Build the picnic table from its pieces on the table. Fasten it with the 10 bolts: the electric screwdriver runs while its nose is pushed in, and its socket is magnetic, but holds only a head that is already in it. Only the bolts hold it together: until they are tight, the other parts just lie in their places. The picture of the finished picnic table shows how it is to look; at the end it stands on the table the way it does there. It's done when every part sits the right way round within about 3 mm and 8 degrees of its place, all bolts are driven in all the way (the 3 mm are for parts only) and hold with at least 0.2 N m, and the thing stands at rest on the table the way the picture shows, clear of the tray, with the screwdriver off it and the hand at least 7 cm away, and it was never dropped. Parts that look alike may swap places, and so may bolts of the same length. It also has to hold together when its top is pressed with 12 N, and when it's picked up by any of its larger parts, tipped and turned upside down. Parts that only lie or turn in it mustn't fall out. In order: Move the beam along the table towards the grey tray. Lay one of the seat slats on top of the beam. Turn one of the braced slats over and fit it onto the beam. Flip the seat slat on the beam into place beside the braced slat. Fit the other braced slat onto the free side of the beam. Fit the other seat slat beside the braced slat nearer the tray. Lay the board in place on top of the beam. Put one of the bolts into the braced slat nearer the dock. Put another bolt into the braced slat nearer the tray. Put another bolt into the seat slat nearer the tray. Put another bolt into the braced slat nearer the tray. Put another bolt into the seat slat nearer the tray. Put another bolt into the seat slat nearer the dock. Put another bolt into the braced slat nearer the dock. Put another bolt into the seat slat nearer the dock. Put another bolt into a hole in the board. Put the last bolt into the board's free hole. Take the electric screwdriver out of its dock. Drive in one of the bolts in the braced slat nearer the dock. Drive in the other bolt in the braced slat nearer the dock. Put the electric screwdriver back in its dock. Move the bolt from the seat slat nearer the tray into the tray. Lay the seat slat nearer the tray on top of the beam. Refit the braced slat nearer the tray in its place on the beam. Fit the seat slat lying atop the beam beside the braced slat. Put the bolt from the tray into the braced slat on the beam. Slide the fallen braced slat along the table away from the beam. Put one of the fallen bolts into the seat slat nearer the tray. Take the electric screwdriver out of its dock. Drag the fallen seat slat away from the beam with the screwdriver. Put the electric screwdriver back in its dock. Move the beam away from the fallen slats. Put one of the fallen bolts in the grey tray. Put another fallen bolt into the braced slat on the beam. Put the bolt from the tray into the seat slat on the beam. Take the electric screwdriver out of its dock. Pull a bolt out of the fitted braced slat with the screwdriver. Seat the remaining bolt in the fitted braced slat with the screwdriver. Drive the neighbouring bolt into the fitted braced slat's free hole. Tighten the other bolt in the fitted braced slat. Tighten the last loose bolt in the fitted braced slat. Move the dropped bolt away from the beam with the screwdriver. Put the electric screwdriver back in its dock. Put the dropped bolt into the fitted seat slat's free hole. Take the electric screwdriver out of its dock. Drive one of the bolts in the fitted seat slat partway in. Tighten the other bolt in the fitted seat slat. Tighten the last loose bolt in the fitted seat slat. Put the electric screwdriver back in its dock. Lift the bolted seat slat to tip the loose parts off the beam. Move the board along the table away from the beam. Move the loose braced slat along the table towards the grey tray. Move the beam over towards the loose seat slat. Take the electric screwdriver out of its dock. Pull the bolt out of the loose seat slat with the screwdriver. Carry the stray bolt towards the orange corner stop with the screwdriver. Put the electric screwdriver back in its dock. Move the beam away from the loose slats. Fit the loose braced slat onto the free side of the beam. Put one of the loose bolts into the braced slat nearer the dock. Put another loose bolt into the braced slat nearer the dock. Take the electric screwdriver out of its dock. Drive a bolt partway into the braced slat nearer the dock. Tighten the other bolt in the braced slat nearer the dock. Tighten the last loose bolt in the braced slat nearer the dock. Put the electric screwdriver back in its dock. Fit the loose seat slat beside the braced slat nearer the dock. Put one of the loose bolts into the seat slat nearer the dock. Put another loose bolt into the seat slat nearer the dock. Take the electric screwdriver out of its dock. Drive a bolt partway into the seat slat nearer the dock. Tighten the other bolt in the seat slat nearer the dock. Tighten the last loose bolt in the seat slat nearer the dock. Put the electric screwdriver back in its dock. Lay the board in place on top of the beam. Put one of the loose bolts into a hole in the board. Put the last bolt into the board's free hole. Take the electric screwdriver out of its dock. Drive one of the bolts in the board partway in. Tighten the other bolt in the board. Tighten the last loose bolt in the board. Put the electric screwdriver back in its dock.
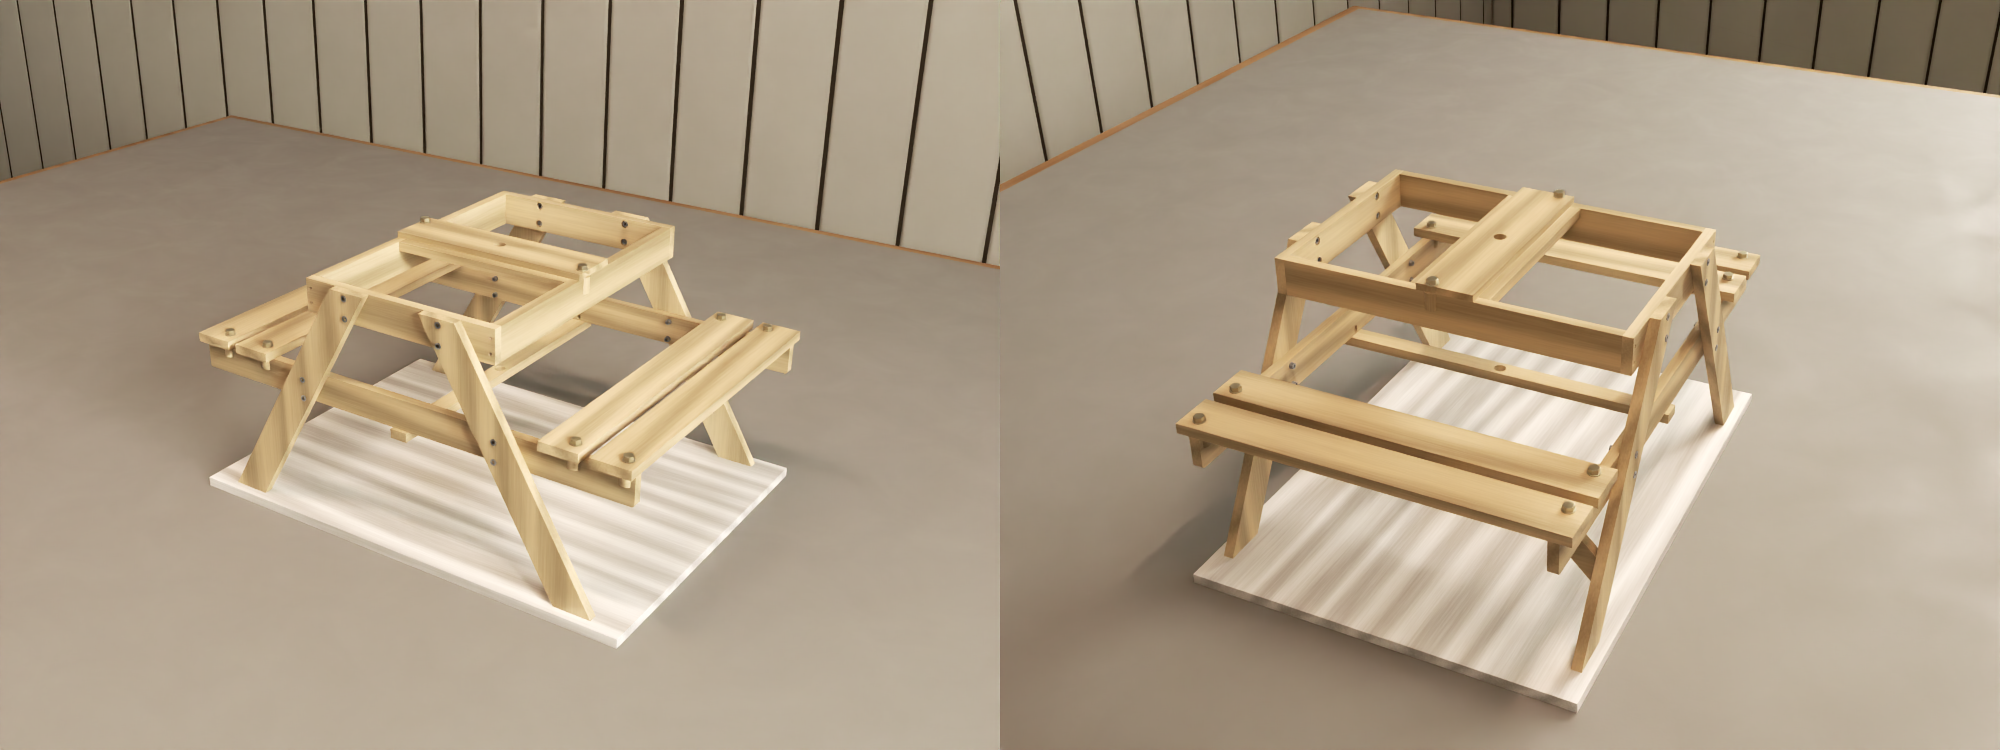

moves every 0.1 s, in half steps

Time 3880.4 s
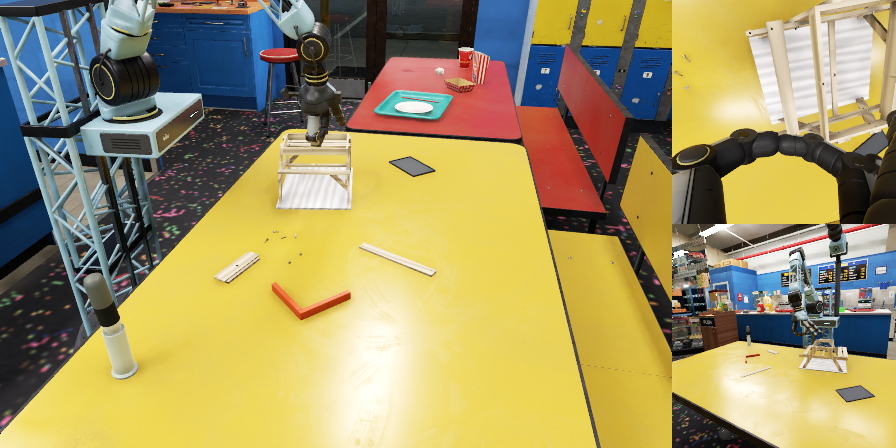C530 R487625600503599516530483594000t500484655i530616664m500503655r470611668e407472577

R502492510478502502500r500514488
R501494507483502502500r500510491
R502496505487502502500r500504496
hold
R499500502497500501500
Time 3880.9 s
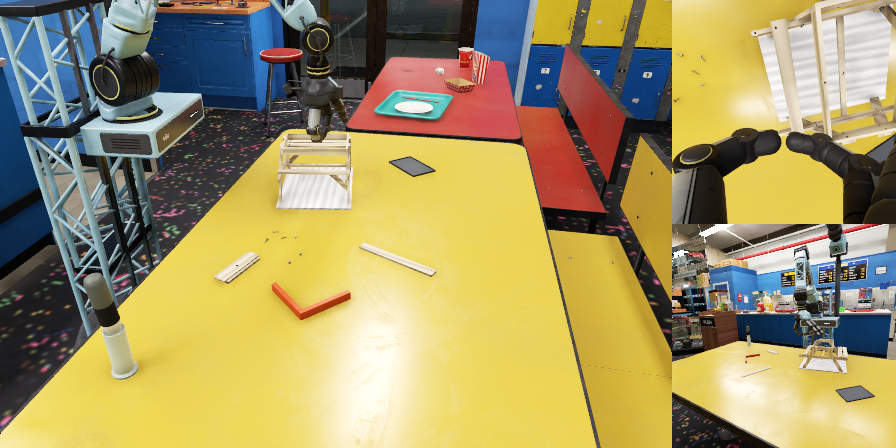C530 R488624601502600505531494595004t500485658i530625657m500512660r470624657e408470587

hold
hold
hold
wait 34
R501502498
R505504498
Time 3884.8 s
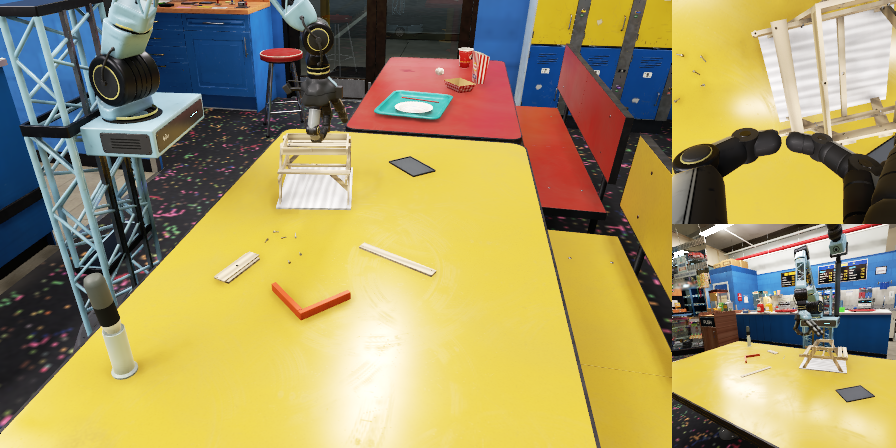C530 R488624601502600505531495595004t500485658i530625657m500512660r470624657e408470587

R514508499
R524516497
R531522496
R533522497
R530518500
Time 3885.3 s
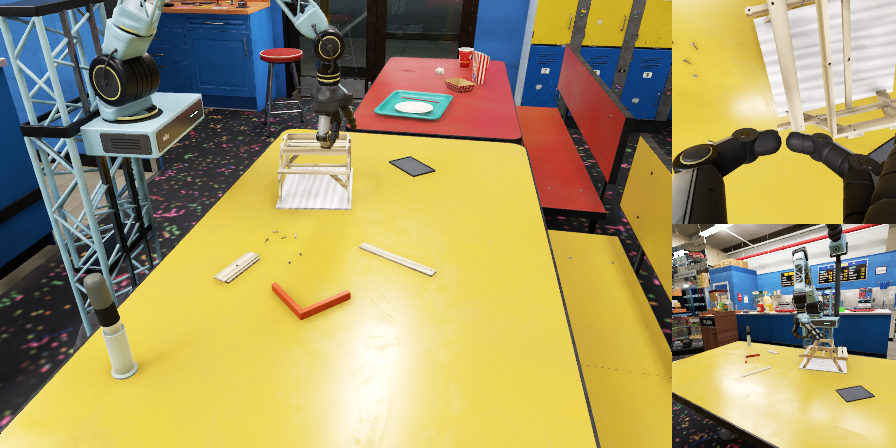C530 R494629600501600505531495595004t500485658i530625657m500512660r470624657e416474585

R523512499
R514506499
R507502499
hold
hold
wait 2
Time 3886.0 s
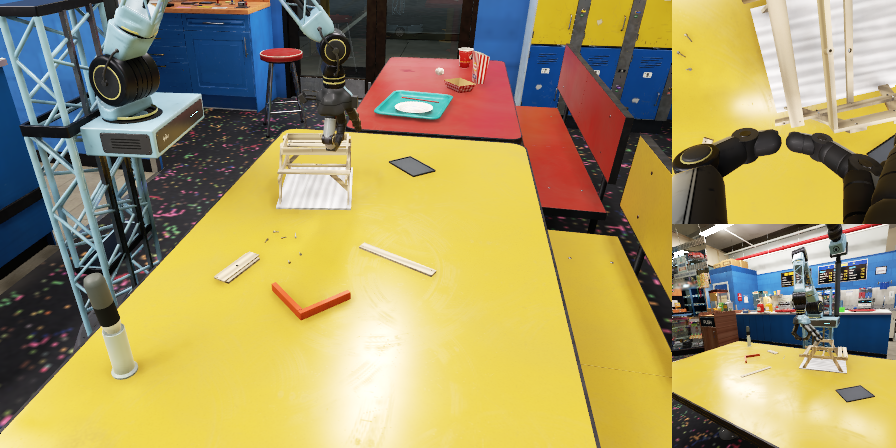C530 R498630600502600505531495595004t500485658i530625657m500512660r470624657e419476585

hold
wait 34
R497502494500506500500
R491504486498514499500
R483508477496528500500
R475514466496542500500
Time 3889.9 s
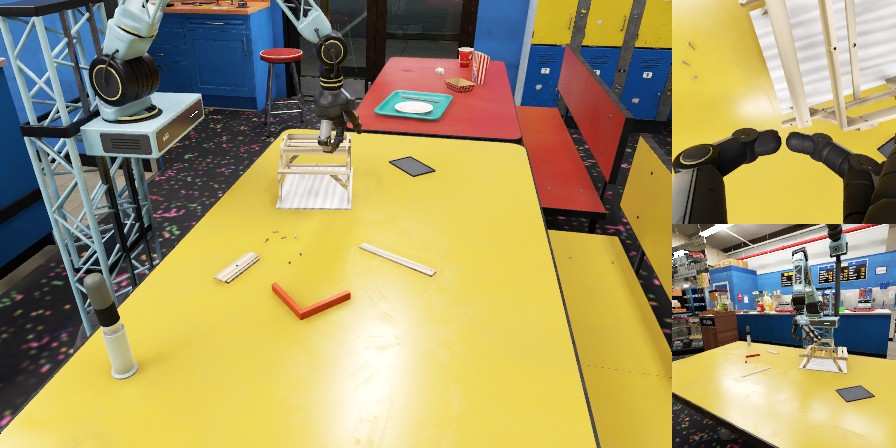C530 R496631597502600503542496591004t500485658i530625657m500512660r470624657e418475586

R469522456495554497500
R466526445495562497500
R462528443494564499500
R460532443492564498500
R460538443492564498500
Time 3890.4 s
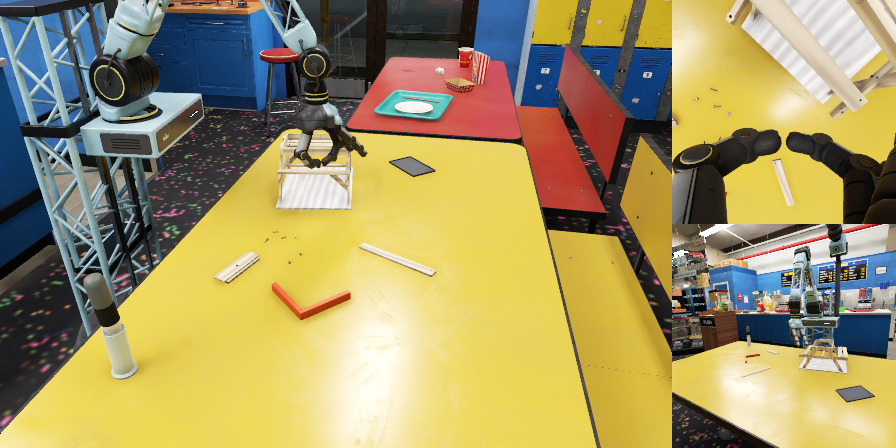C530 R487638585504600497581498559004t500485658i530625657m500512660r470624657e418474591

R462542443492564498500
R465546443492564498500
R464548444492564498500
R465554443492564498500
R466560441492564498500
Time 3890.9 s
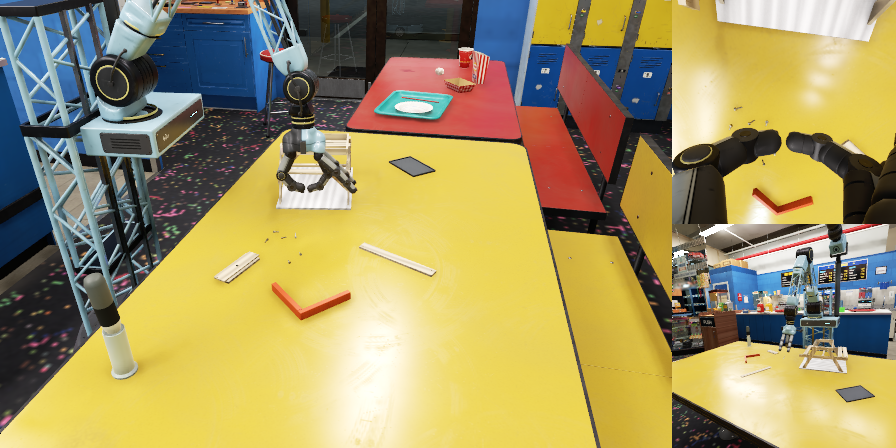C530 R477652568501599488600498495004t500485658i530625657m500512660r470624657e427480596

R465564443492562498500
R467564446492558498500
R475558457494548499500
R482550470496536498500
R489534483496522498500
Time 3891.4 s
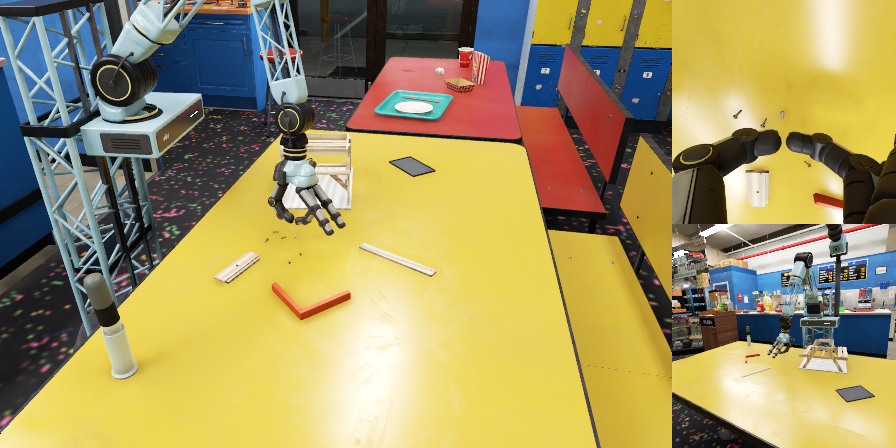C530 R470666555496599484587496450004t500485658i530625657m500512660r470624657e442492595

R494520494498510499500
R499508502
hold
R500500500
hold
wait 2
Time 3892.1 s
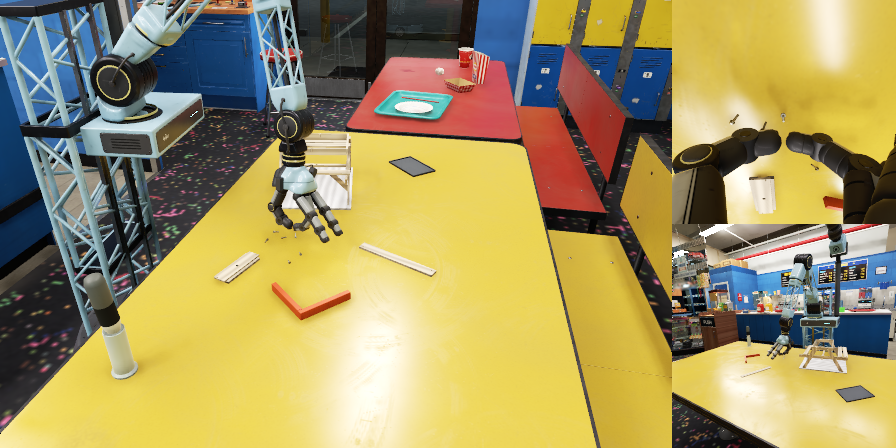C530 R468670554495599484583495444004t500485658i530625657m500512660r470624657e444494595

hold
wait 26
R498500499500506500500
R496500498500516500500
R494500499499530497500
R494500499500542496500
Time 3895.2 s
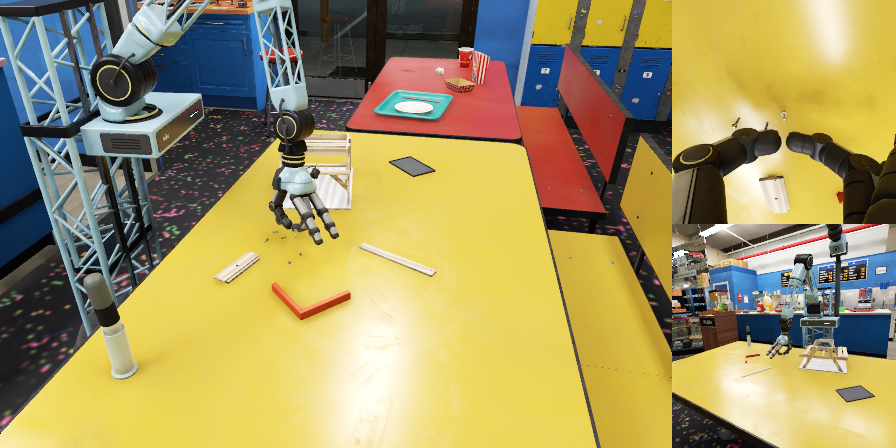C530 R467670554494599484573494431004t500485658i530625657m500512660r470624657e444494596

R492500498500552496500
R492500498500560496500
R491498500503564495500
R492498502503564495500
R493498501500562496500
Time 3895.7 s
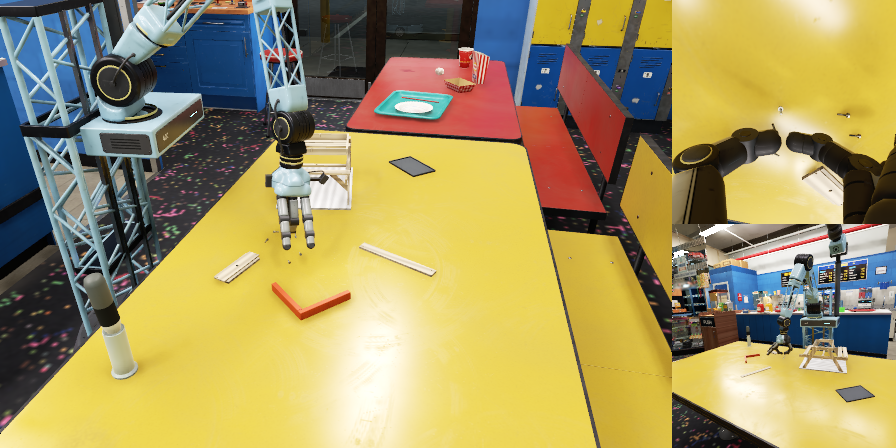C530 R465670554491599490528493404004t500485658i530625657m500512660r470624657e445495597

R495498502500562496500
R495498502502564496500
R496498500502564496500
R498500504501562498500
R498500504501562498500
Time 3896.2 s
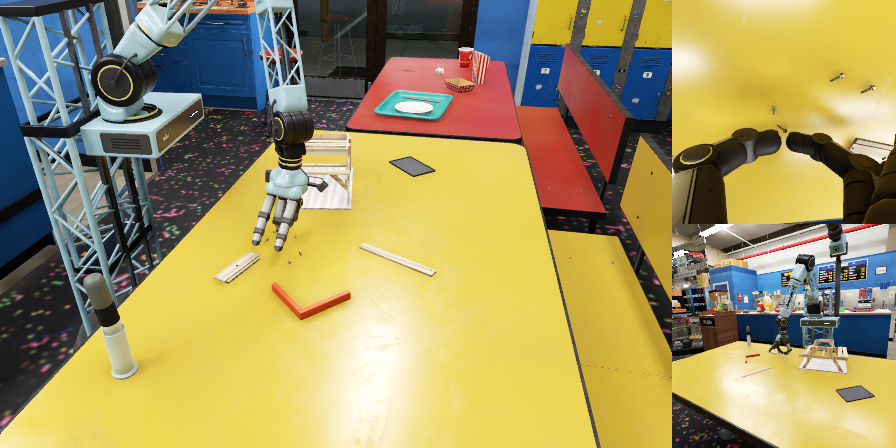C530 R464670555490599497463493407004t500485658i530625657m500512660r470624657e446496600

R500500504503562499500
R501498503503562499500
R504498505503562499500
R504496505501562498500
R505496503503562499500
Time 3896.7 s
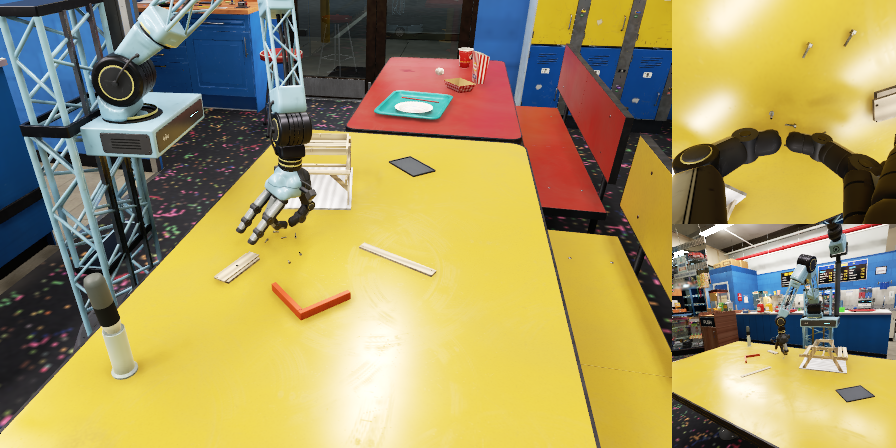C530 R465669556491600504417495444004t500485658i530625657m500512660r470624657e448498602

R505496503503562499500
R507498504504562500500
R509498505504562500500
R510498503504562500500
R511498501504562500500
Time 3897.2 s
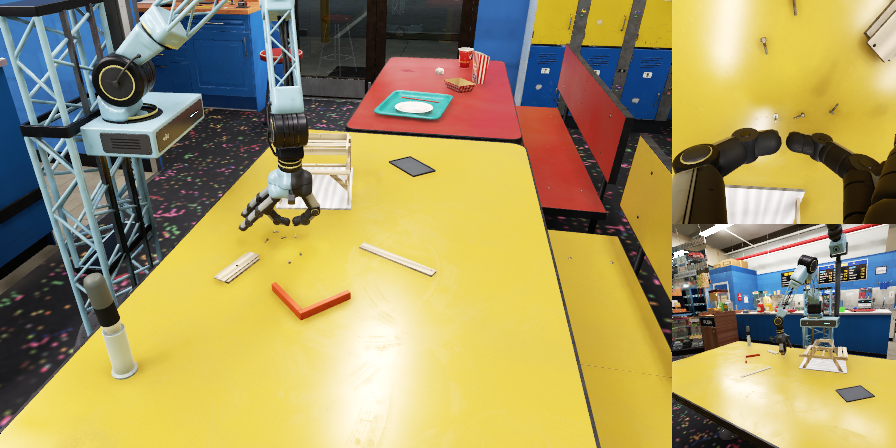C530 R467668557496599512400496501004t500485658i530625657m500512660r470624657e450500604

R512498502506560501500
R512500502506556501500
R509504500506546501500
R506508501504534500500
R503510499503520499500
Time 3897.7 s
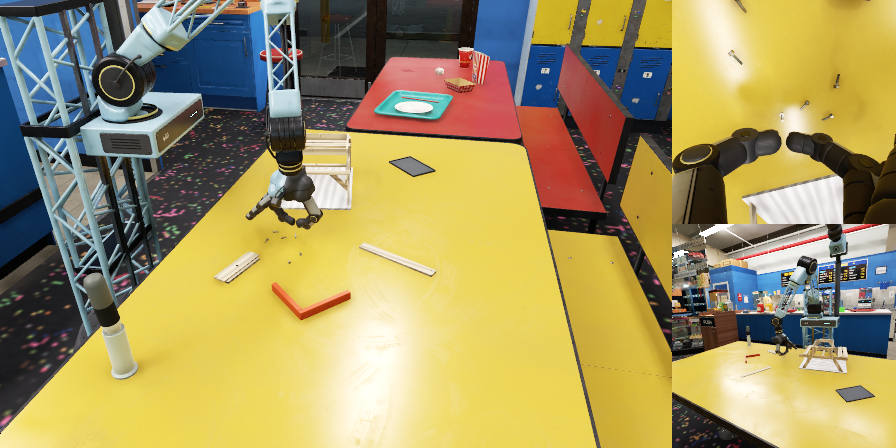C530 R470670557501598517410494543004t500485658i530625657m500512660r470624657e452502604

R501510498501510498500e508510498
hold
R500502500500500500500
hold
hold
hold
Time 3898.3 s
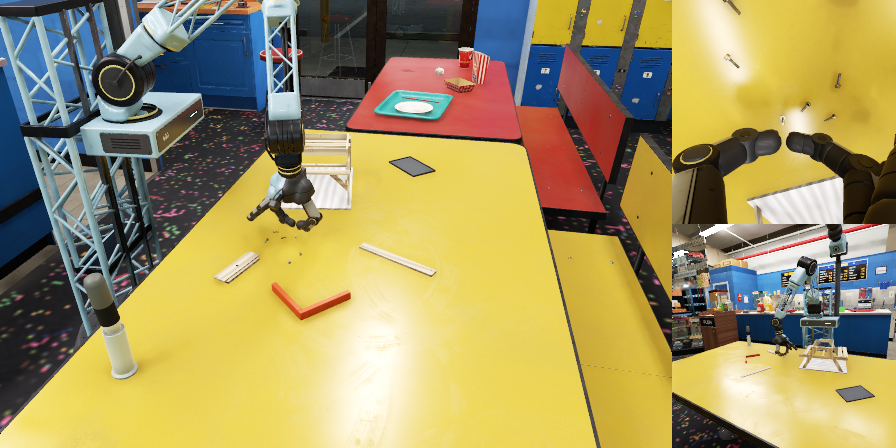C530 R470671557502598518411494545004t500485658i530625657m500512660r470624657e453504604

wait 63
R492498498
R483496498
R469494495502498501500
R455494494
R443492492499496502500
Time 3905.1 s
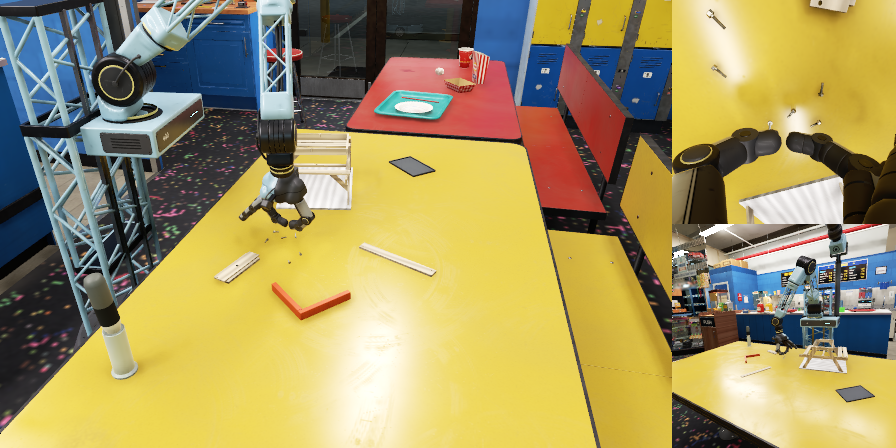C530 R464670556502598518411493545004t500485658i530625657m500512660r470624657e451502601

R438492492
R446498494500496500500
R460504494
R475508496
R488510498
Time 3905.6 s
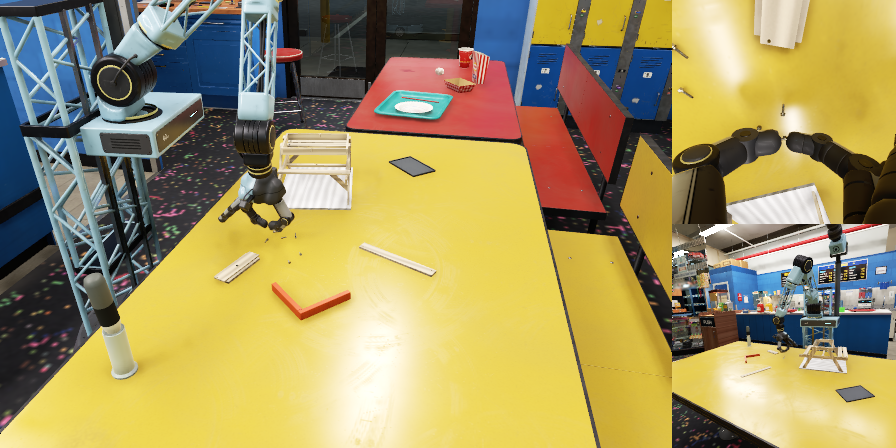C530 R452669555502598518409494542004t500485658i530625657m500512660r470624657e448499595

hold
hold
hold
hold
hold
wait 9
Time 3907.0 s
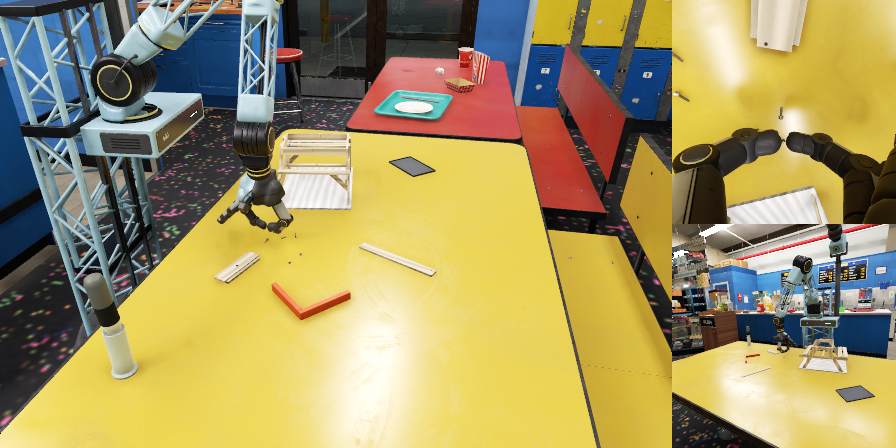C530 R451670554501598518410493542004t500485658i530625657m500512660r470624657e449499595

R499504497
R499512493498502499500
R499522488498504499500
R498530490500504500500
R498530495500504500500
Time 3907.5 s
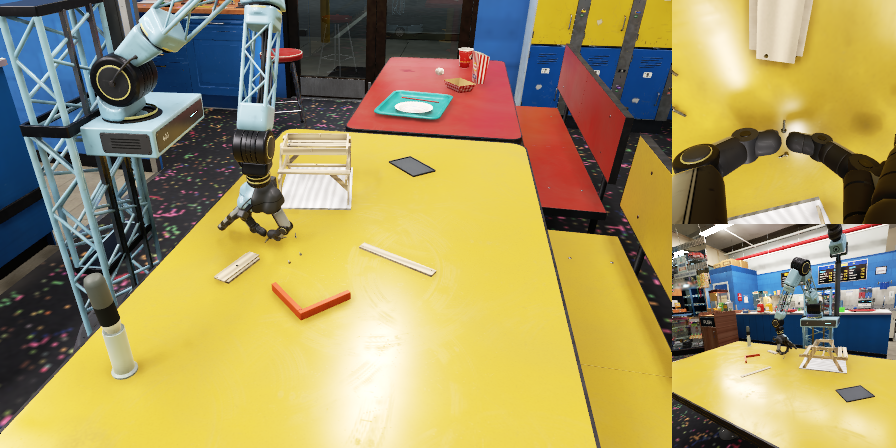C530 R451676552502598517411494544004t500485658i530625657m500512660r470624657e451503592

R498520499
R499510502
hold
R500502500
hold
hold
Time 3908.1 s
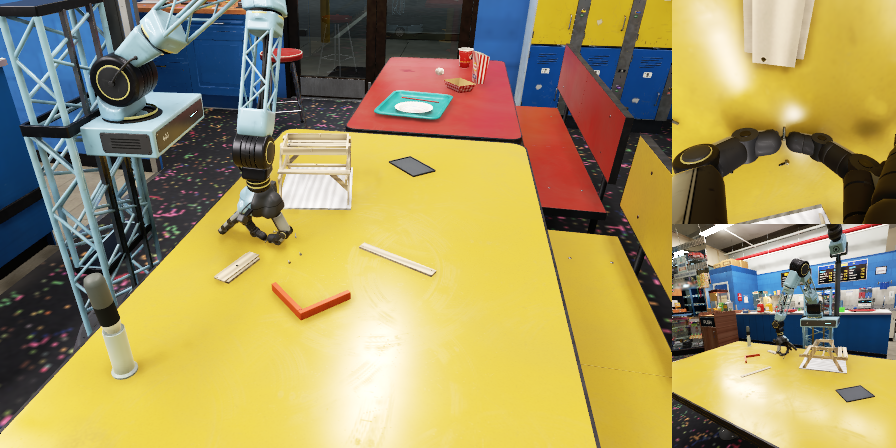C530 R451678552502599517411494545004t500485658i530625657m500512660r470624657e453505590

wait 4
Rt500504500m500496500
Rt500505500m500495500
Rm500495500
Rt500499500m500499500
Rt500500499i500498502m500499499r500498502
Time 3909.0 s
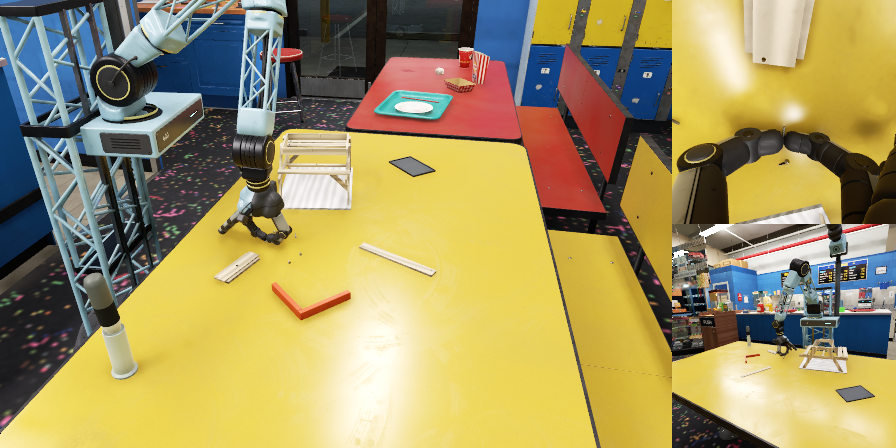C530 R451678552502599517411494545000t500487658i530625657m500510661r470624657e453505590

Ri500496503r500497503
R500498500r500496504
R500494500
R500488500i500499501
R502482501i500499501r500500499
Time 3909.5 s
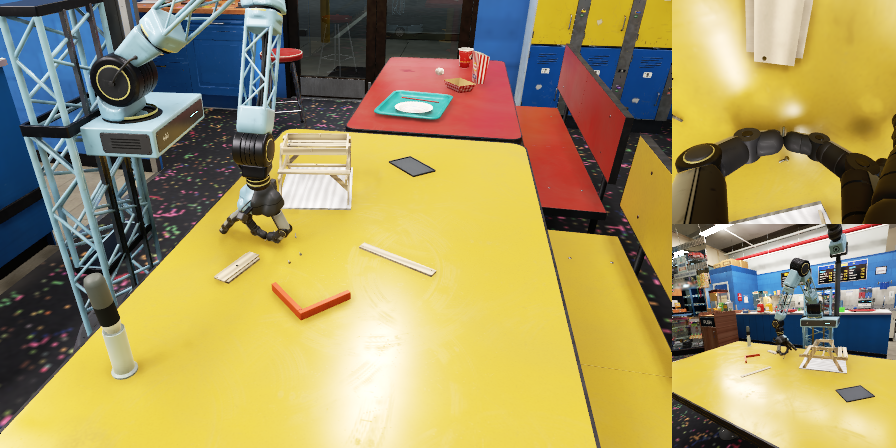C530 R451677552502599517411494545000t500487658i530621660m500510660r470621661e452504590

R502480501r500501499
R500478500r500501499
R498484499r500499501
hold
hold
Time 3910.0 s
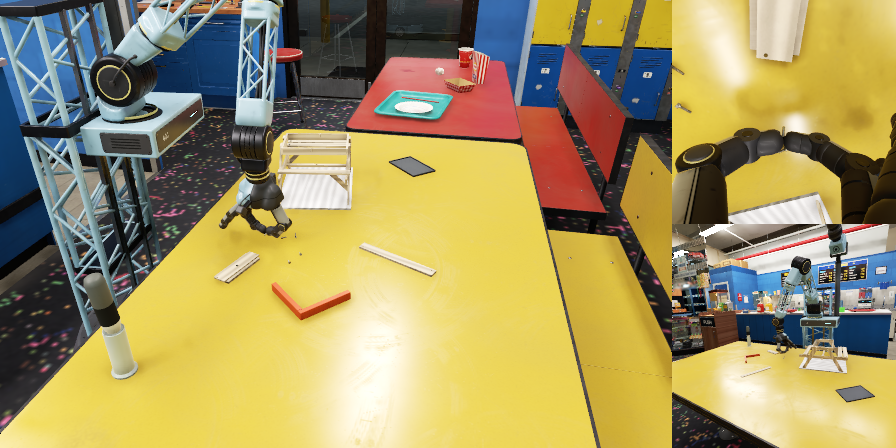C530 R451672552502599517411494545000t500487658i530620661m500510660r470620661e450501592

hold
hold
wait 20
R501496503501500498500t500501499i500498502m500498499r500498501
R506488506503498499500i500495504r500496503
R514480512510494498500t500502499i500494505m500497499r500495504
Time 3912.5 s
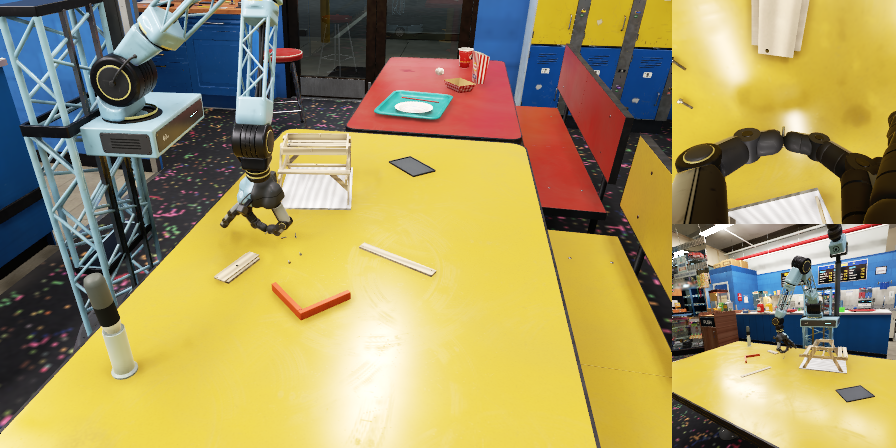C530 R452671553502598519410494544000t500487658i530617663m500510660r470617663e449500593

R530474525520490497500r500495504
R544470537530484495500i500496502r500495503
R555468550539478496500i500499501e508514481
R564470559546476495500i500498501r500498501
R569470562550476495500i500498501r500499501
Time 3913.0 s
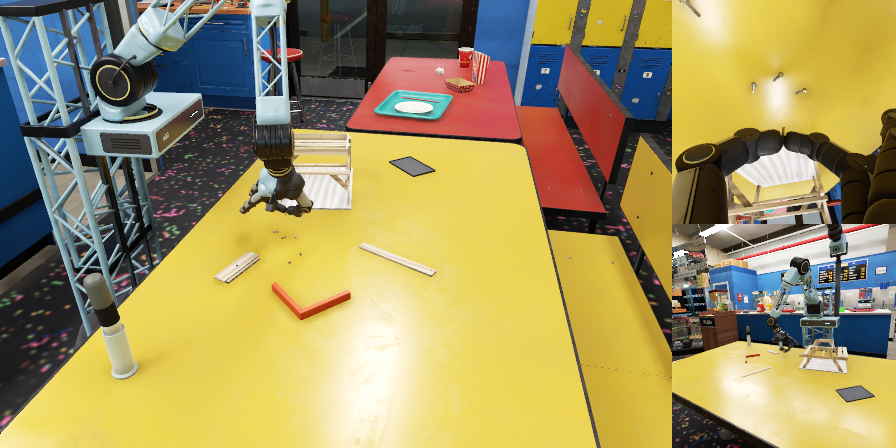C530 R466662567500587549404486524000t500487658i530612667m500509660r470611667e449501590

R569470562550474495500i500499500
R570470565550474495500i500499500
R571470567550476495500
R569470566550478495500i500499501
R566470567548478494500
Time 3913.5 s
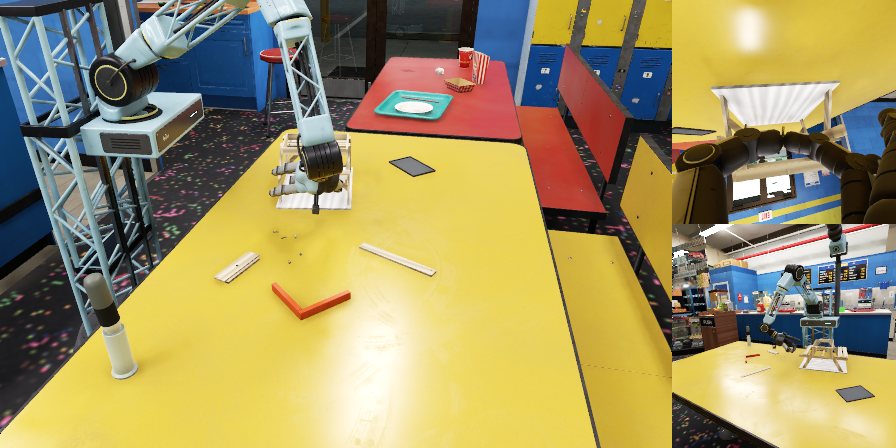C530 R484653585487559580401485495000t500487658i530611667m500509660r470611668e456513580

R566470567547476493500
R568472568547478493500e535570480
R573474566544478494500
R568478564540480494500
R553488553533486493500
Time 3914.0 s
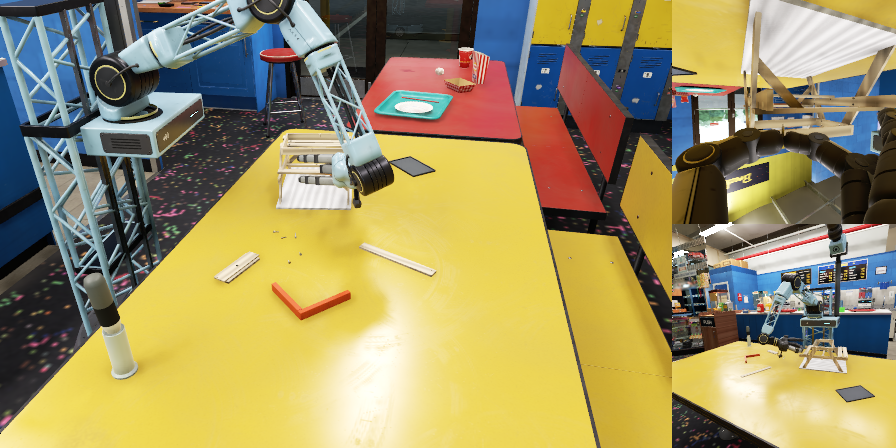C530 R501645603470528591405496470000t500487658i530610668m500509660r470611668e465530576

R536498539523490494500
R523510524514496496500
R514514512508500498500
R504514505
R502508501
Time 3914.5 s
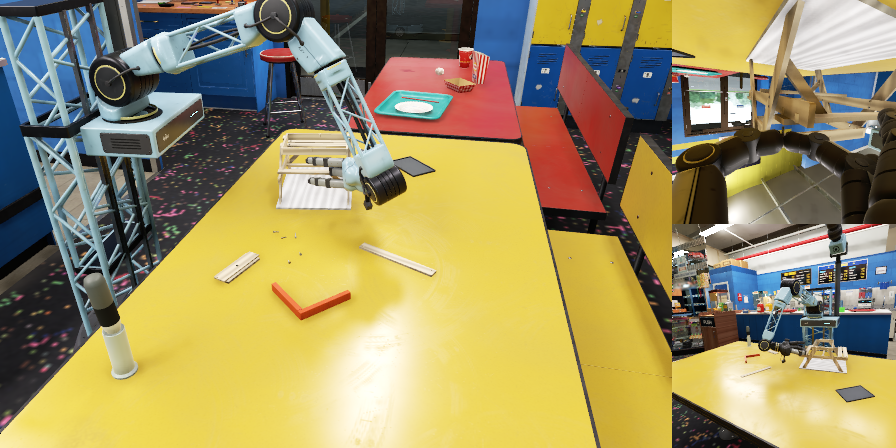C530 R506648607468520593406502467000t500487658i530610668m500509660r470611668e469539575

hold
hold
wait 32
R498502499
R496504500
hold
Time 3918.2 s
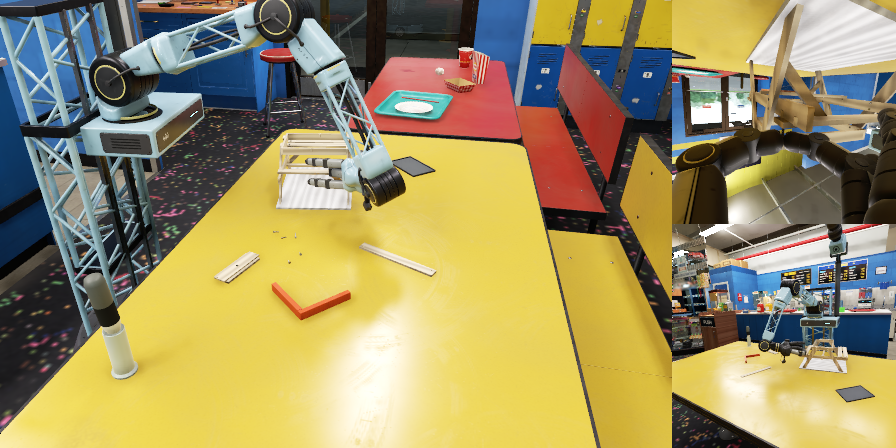C530 R505648607468520593406502467000t500487658i530610668m500509660r470611668e469540575

R497504501
hold
R500502500
hold
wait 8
Rm500497498
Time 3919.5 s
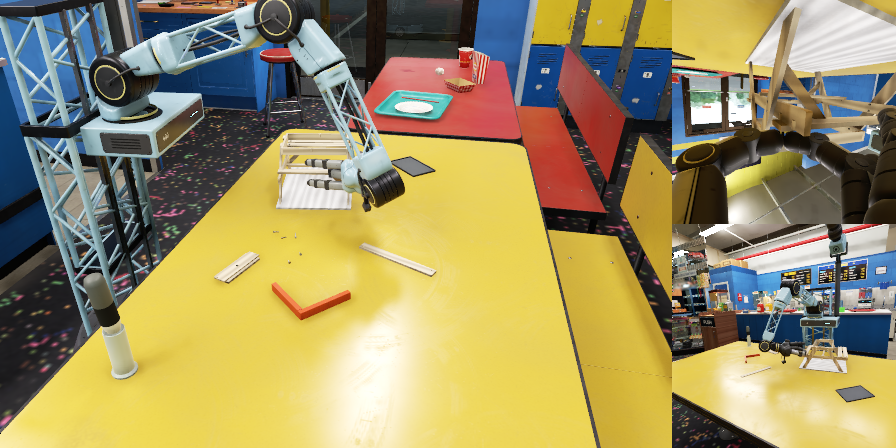C530 R505649607468520593406502467000t500487658i530610668m500509660r470611668e469540575

R502502501
R502504501
hold
hold
hold
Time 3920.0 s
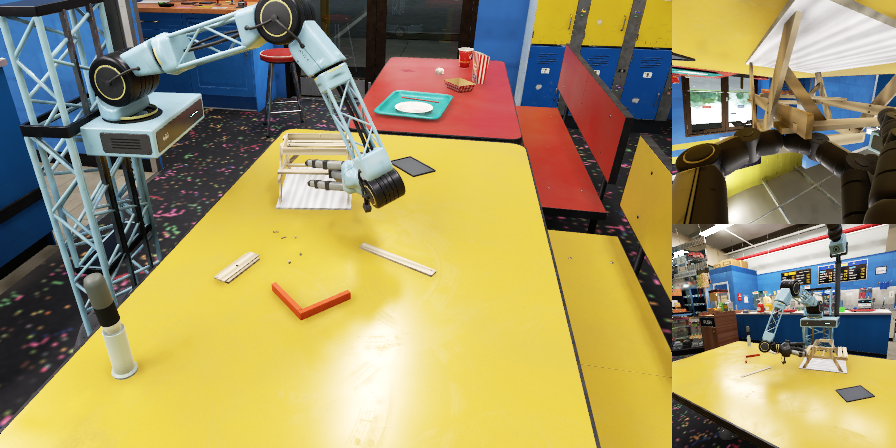C530 R505649607468520593406502467000t500487658i530610668m500509660r470611668e469541575

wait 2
Rm500498499
Rt500501500m500499500
Rt500499500m500501500
hold
Rt500498500m500501500
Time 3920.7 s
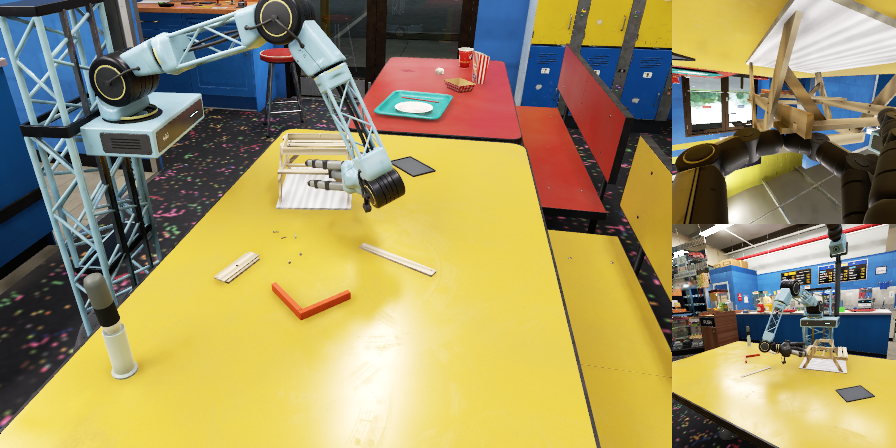C530 R505649607468520593406502467000t500487658i530610668m500509660r470611668e469541575

Rt500498500i500505496m500503500r500505496
Rt500499500i500510493r500509493
Ri500511492r500511492
Ri500509493r500509493
Rr500505496
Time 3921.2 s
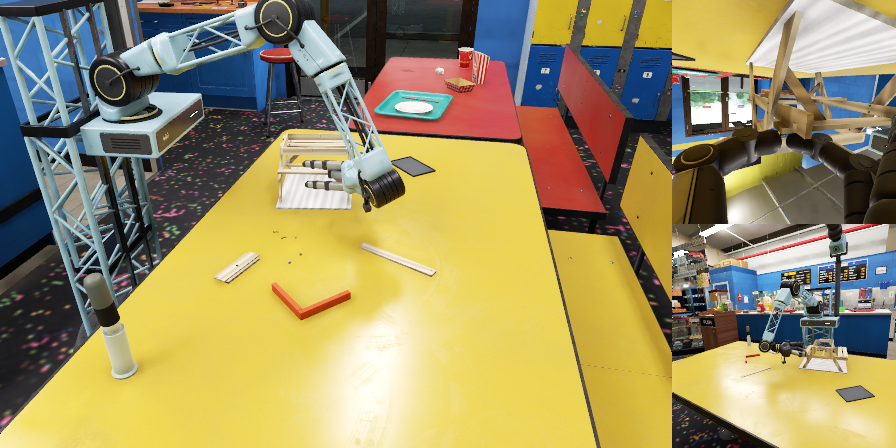C530 R505649607468520593406502467004t500485658i530621660m500512660r470622660e469541575

Ri500503497r500503498
hold
hold
Ri500501499
Rr500501499
hold
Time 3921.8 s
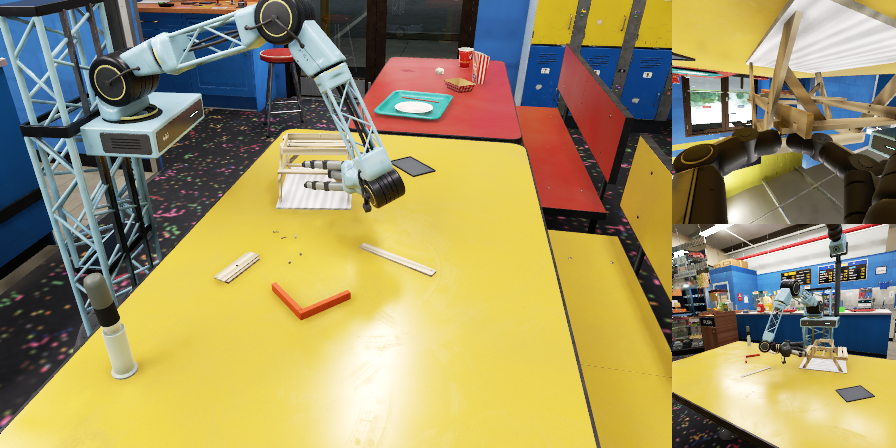C530 R505649607468520593406502467004t500485658i530624657m500512660r470623659e469541575

hold
Rr500502498
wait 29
R500492500
R501486498
R502482496500498500500
R502482492
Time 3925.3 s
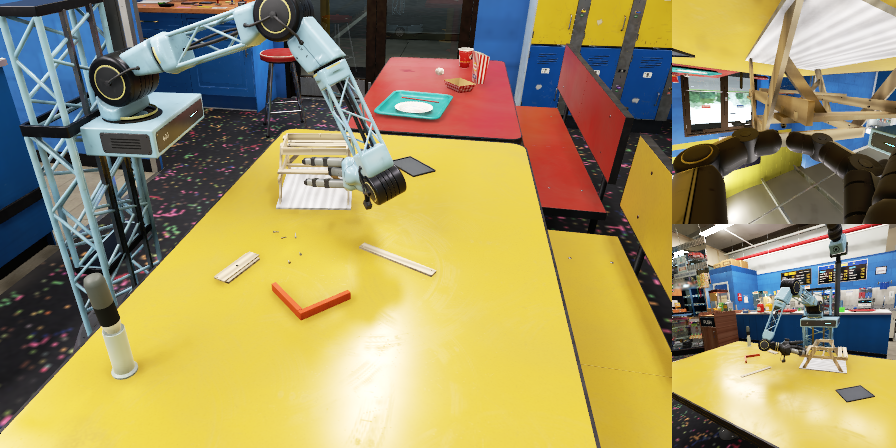C530 R506647607467520592406502466004t500485658i530624657m500512660r470623659e468539575

R499478488501492494500
R495472484501482485500
R489472487502470476500
R484478492504460468500
R478482495505452462500
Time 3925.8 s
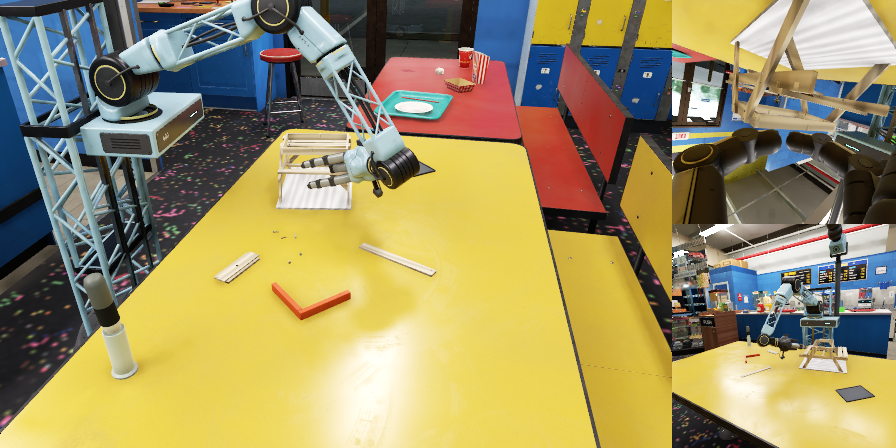C530 R502640603450527583419521445004t500485658i530624657m500512660r470623659e467535577

R475486496504448459500
R472486497503448456500
R471486498505446457500
R470486497503446456500
R471486498502446458500
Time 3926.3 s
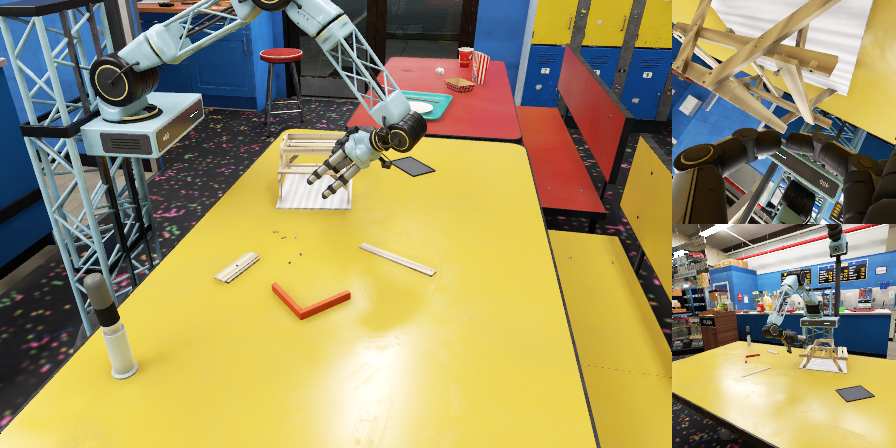C530 R494637602432548555468548418004t500485658i530624657m500512660r470623659e464523585

R469484499502446458500
R469486499503448456500
R467486498503448456500
R466486495503446456500
R468486496503446456500
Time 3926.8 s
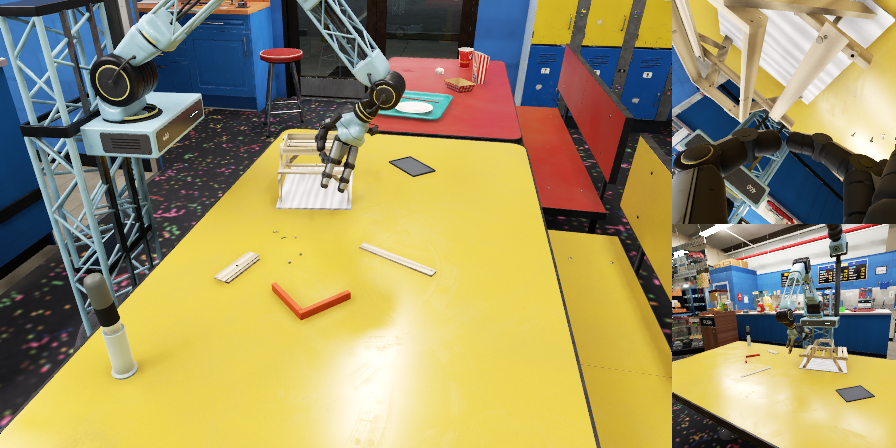C530 R486635600438574525530552420004t500485658i530624657m500512660r470623659e451502594

R469486499501448455500
R467484498501450455500
R464484495502448458500
R463486494502448458500
R462488495503450456500
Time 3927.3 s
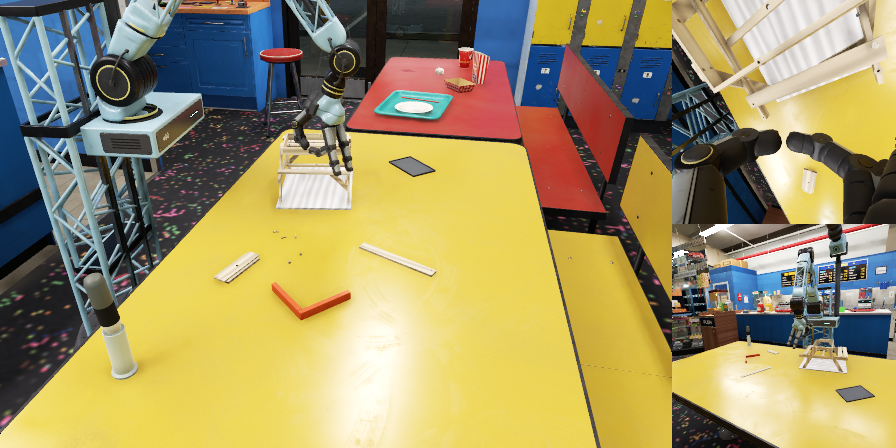C530 R477632599466594503581531450004t500485658i530624657m500512660r470623659e429480599

R463486494503450456500
R465486493503450456500
R469488495503454461500
R471490496504460468500
R480494496503472477500
